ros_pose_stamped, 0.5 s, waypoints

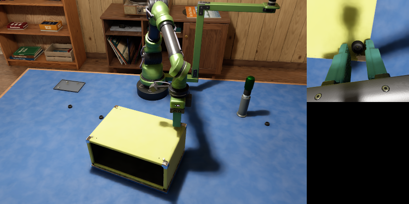R 411 148 169, 0 0 -100, -100 0 0, 27. Camera 1140 166 814, -78 -11 -61, -13 99 -1
pose: {position: {x: 0.4110, y: 0.1479, z: 0.1695}, orientation: {x: 0.708, y: -0.706, z: -0.001, w: 0.001}}
gripper: {position: 0.0267}

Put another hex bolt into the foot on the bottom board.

pose: {position: {x: 0.4120, y: 0.1538, z: 0.1959}, orientation: {x: 0.708, y: -0.706, z: -0.001, w: 0.001}}
